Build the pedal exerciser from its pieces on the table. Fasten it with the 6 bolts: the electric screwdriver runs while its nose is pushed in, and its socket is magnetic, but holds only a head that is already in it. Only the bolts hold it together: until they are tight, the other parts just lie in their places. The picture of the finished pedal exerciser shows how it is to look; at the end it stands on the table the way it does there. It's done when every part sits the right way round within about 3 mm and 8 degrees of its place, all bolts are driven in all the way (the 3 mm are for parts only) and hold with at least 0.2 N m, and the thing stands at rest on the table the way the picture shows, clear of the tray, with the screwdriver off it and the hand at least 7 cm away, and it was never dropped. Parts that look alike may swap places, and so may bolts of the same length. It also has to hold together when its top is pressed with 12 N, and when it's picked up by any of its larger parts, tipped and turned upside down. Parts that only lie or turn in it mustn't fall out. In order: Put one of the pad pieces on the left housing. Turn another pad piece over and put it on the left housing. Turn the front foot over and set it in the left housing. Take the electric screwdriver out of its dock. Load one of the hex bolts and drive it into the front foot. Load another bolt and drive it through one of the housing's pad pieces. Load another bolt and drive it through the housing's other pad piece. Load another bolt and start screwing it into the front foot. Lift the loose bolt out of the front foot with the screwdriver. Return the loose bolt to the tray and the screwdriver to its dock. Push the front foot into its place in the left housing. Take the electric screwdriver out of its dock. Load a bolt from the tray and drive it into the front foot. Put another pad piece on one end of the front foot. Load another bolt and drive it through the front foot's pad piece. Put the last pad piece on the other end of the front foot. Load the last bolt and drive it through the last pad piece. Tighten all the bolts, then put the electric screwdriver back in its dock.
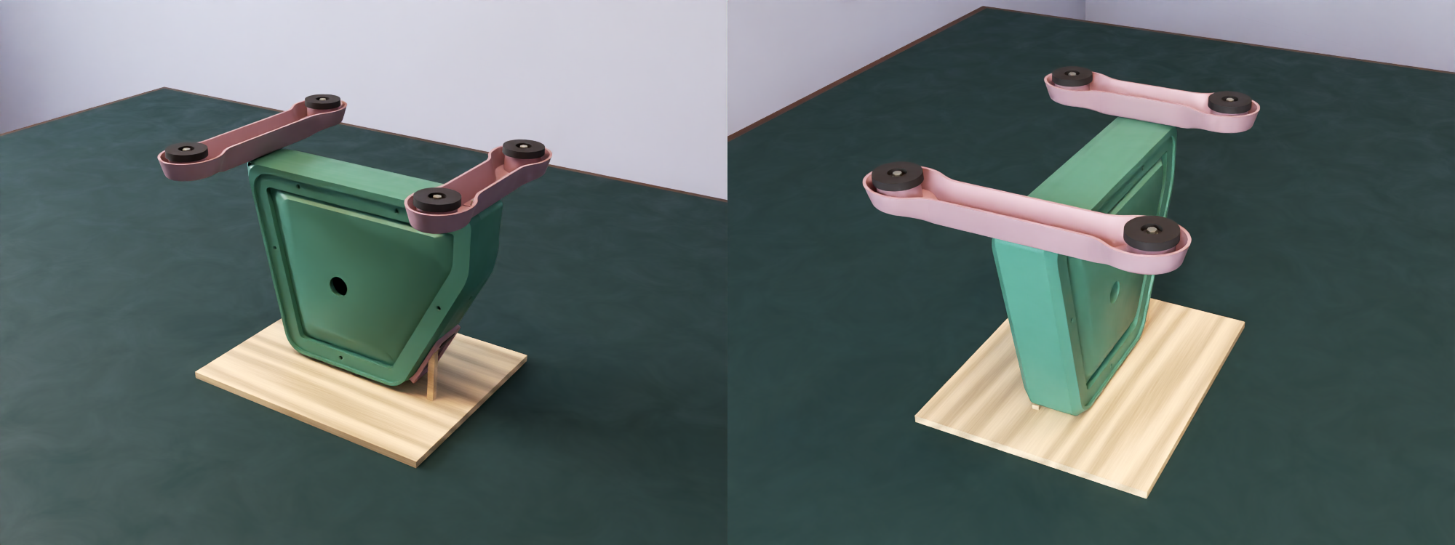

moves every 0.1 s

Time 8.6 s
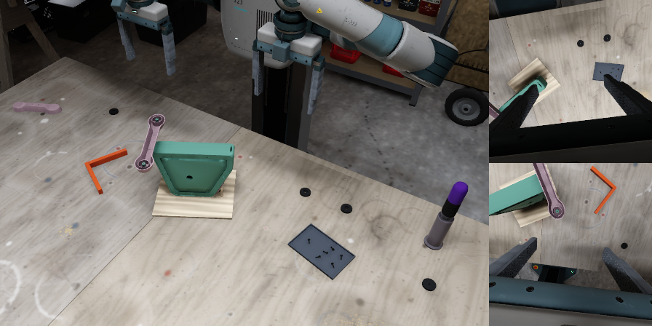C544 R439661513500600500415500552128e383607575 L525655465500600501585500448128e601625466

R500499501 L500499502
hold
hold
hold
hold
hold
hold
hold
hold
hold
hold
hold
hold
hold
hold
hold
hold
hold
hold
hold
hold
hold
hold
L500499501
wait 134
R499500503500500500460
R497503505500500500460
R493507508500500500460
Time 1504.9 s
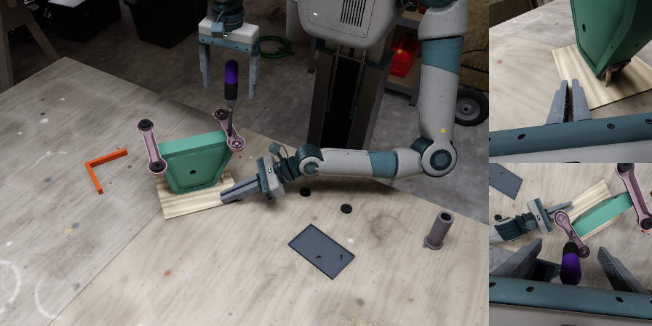C544 R493659482499600500407500537110e431597540 L486738462412546489488501599008e630707475

hold
hold
hold
hold
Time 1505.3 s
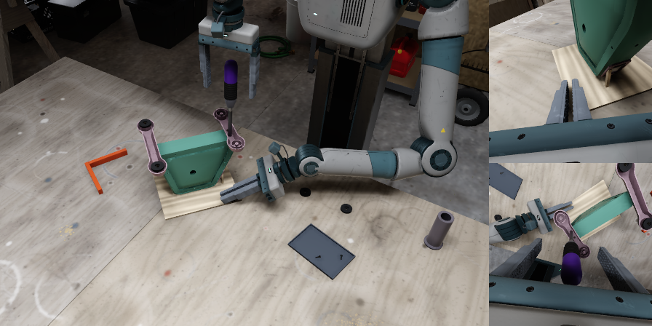C544 R493659482499600500407500537110e431597540 L486738462412546489488501599008e630707475

hold
hold
hold
hold
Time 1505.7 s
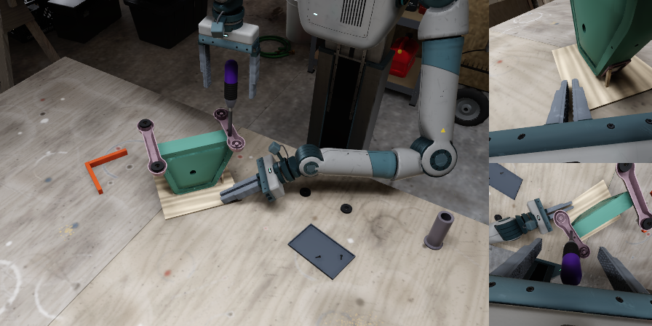C544 R493659482499600500407500537110e431597540 L486738462412546489488501599008e630707475

hold
hold
hold
hold
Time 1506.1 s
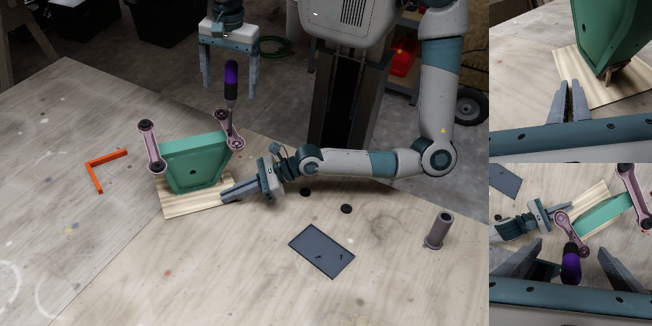C544 R493659482499600500407500537110e431597540 L486738462412546489488501599008e630707475

hold
hold
hold
hold
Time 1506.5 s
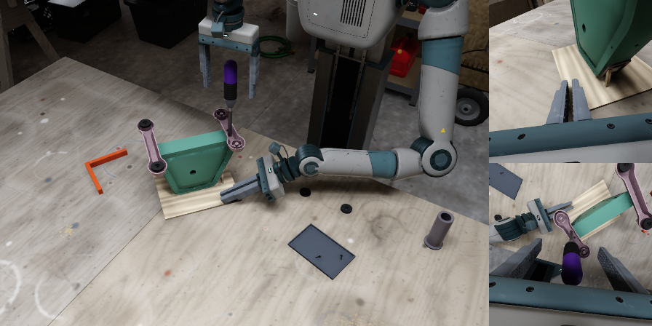C544 R493659482499600500407500537110e431597540 L486738462412546489488501599008e630707475

hold
hold
hold
hold
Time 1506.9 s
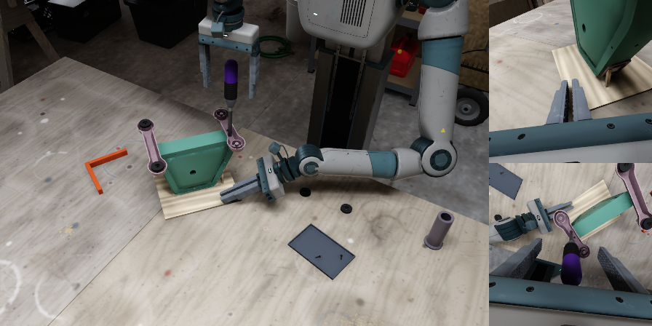C544 R493659482499600500407500537110e431597540 L486738462412546489488501599008e630707475

hold
hold
hold
hold
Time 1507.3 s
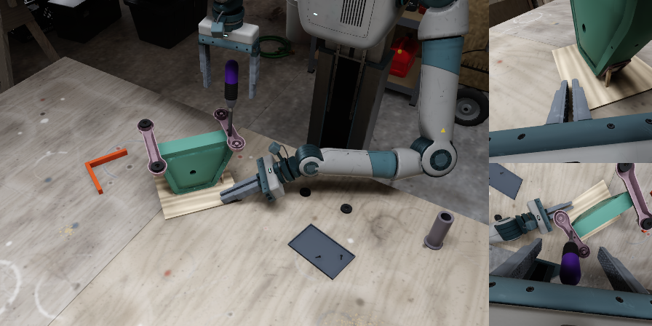C544 R493659482499600500407500537110e431597540 L486738462412546489488501599008e630707475

hold
hold
hold
hold
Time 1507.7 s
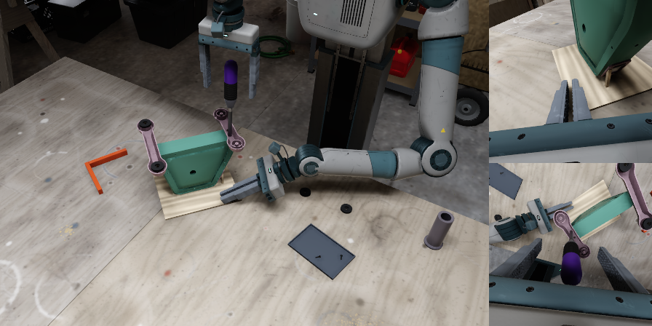C544 R493659482499600500407500537110e431597540 L486738462412546489488501599008e630707475

hold
hold
hold
hold
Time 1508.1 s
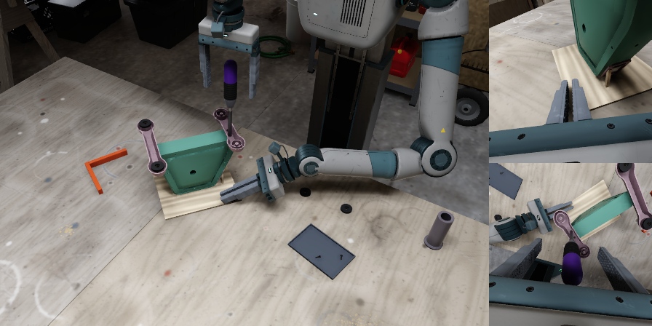C544 R493659482499600500407500537110e431597540 L486738462412546489488501599008e630707475

hold
hold
hold
hold
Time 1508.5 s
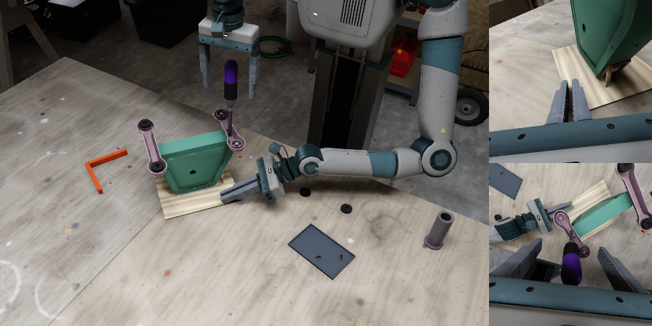C544 R493659482499600500407500537110e431597540 L486738462412546489488501599008e630707475

hold
hold
hold
hold
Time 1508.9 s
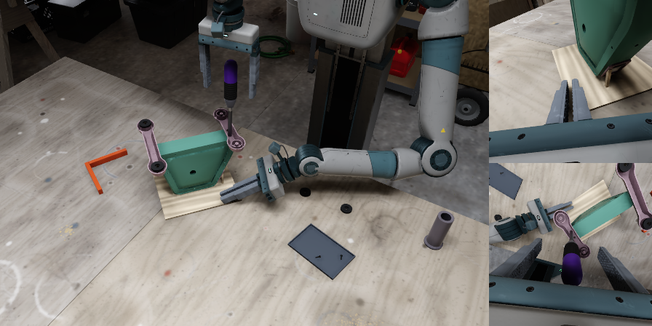C544 R493659482499600500407500537110e431597540 L486738462412546489488501599008e630707475

hold
hold
hold
hold
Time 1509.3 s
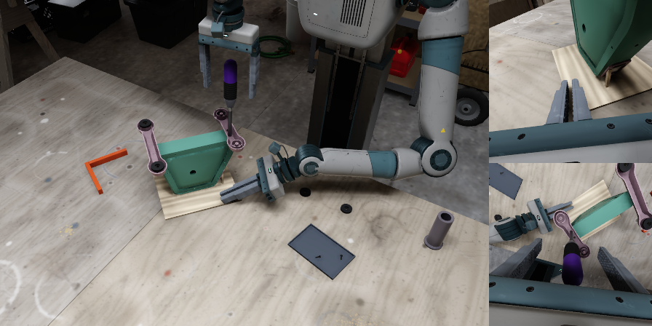C544 R493659482499600500407500537110e431597540 L486738462412546489488501599008e630707475

hold
hold
hold
hold
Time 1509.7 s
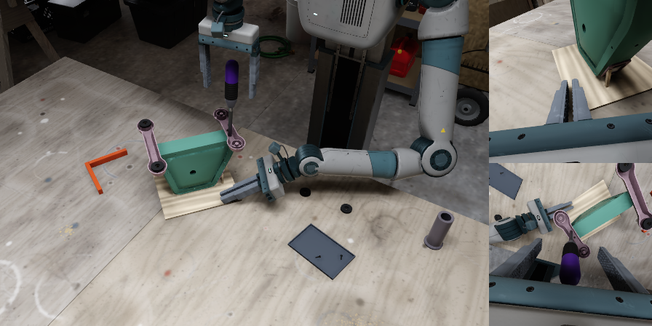C544 R493659482499600500407500537110e431597540 L486738462412546489488501599008e630707475

hold
hold
hold
hold
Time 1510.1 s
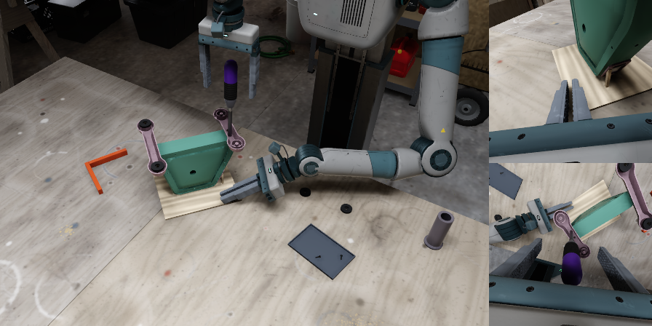C544 R493659482499600500407500537110e431597540 L486738462412546489488501599008e630707475

hold
hold
hold
hold
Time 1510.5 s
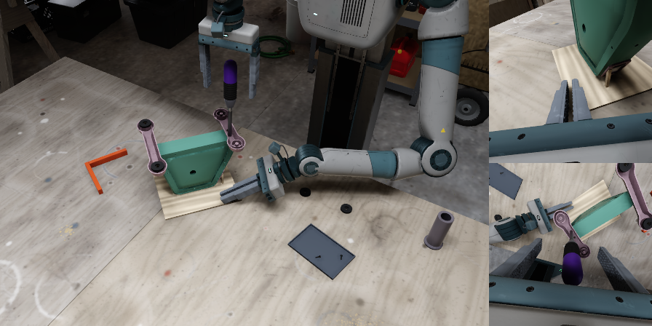C544 R493659482499600500407500537110e431597540 L486738462412546489488501599008e630707475

hold
hold
hold
hold
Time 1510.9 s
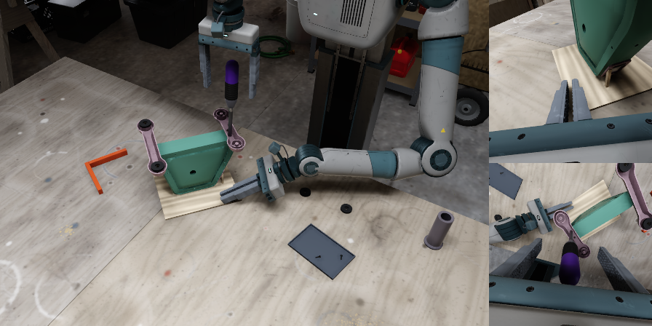C544 R493659482499600500407500537110e431597540 L486738462412546489488501599008e630707475

hold
hold
hold
hold
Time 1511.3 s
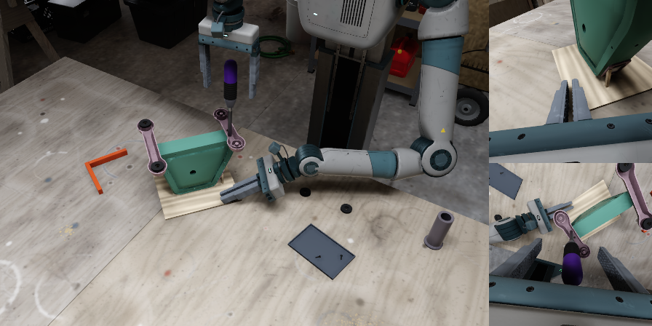C544 R493659482499600500407500537110e431597540 L486738462412546489488501599008e630707475

hold
hold
hold
hold
